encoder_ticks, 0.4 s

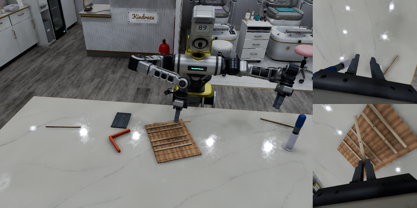R joints 112 27 -106 106 -91 82 -4, 462 -96 137, 29 -11 -95, -94 13 -30, 9. L joints 144 107 -112 114 -82 101 -80, 327 444 189, 34 -22 -91, -93 2 -36, 32. Torso joints 288. Base. Camera 1492 -57 940, -82 -12 -57, -15 99 0
3322,2357,847,3249,1018,2984,1998,9,3685,3266,777,3350,1118,3195,1141,32,288,0,0,2048

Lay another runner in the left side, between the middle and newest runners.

3273,2324,790,3232,1021,3014,1740,0,3506,3272,843,3192,1105,3232,888,32,288,0,0,2048
